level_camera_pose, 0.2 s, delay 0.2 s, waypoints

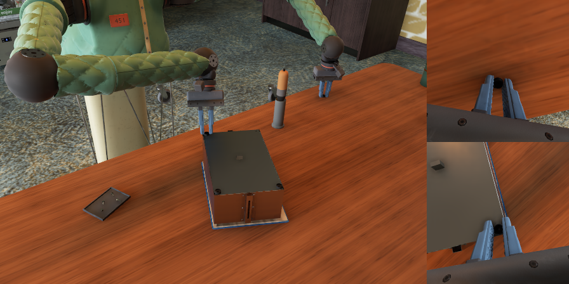R -20 656 1019, 4 87 -49, -100 0 -8, 15. L 474 777 1496, 0 100 0, -100 0 -7, 15. Camera 791, 0 57 82, 100 0 0
R495664505504587451400500492015 L618694624500600500400500493015

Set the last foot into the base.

R495664505504587451400500493028 L618694624500600500400500493013
